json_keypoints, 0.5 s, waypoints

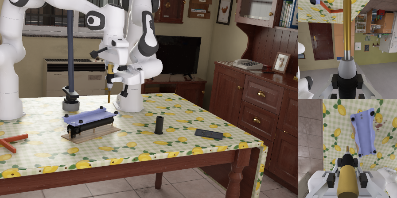R 511 40 357, 0 -1 -100, -98 -17 0, 46. L 510 41 309, 17 -97 -17, 99 17 0, 31. Camera 2086 -572 699, -85 44 -27, 44 89 9
{"right": {"points": [510.5, 40.5, 477.4, 543.3, 45.5, 357.4, 478.2, 34.0, 357.4]}, "left": {"points": [489.9, 157.7, 328.6, 535.1, 45.4, 308.6, 484.6, 36.7, 308.5]}}

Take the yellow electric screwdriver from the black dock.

{"right": {"points": [510.1, 39.3, 468.1, 543.2, 44.6, 348.2, 478.1, 33.2, 347.9]}, "left": {"points": [489.9, 158.0, 329.0, 519.8, 43.1, 309.0, 500.1, 39.7, 309.0]}}
